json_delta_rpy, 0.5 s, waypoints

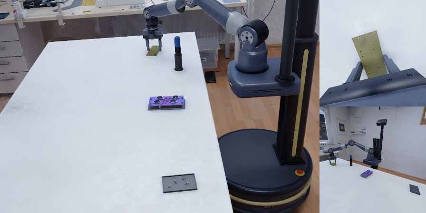R 555 -424 12, 0 0 -100, -97 23 0, 63. Base. Camera 443 1758 900, 4 -86 -51, -100 -1 -8

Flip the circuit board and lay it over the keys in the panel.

{"arm": {"position": {"x": 4.6, "y": 31.5, "z": 20.4}, "rotation": {"roll": -0.8, "pitch": 0.7, "yaw": 1.4}, "grip": 0.48}, "base": {"forward": 0.1, "left": 0.2, "turn_left": 0.0}}
